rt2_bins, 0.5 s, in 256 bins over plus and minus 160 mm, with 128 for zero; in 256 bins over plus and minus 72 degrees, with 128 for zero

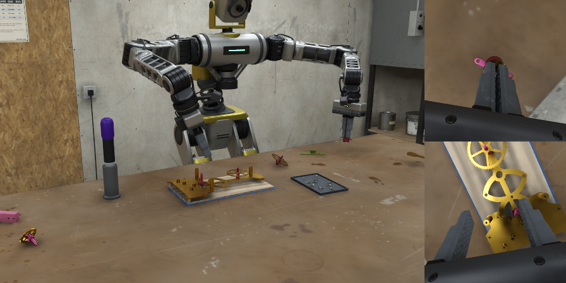R 537 -365 118, 4 36 -93, 96 -28 -7, 56. L 435 281 61, -1 -4 -100, -96 -27 2, 3. Base. Camera 1587 -911 450, -85 46 -25, 48 88 -1

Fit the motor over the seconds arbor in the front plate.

0 90 193 141 171 144 115 125 118 45 157 82 142 148 255 128 128 128
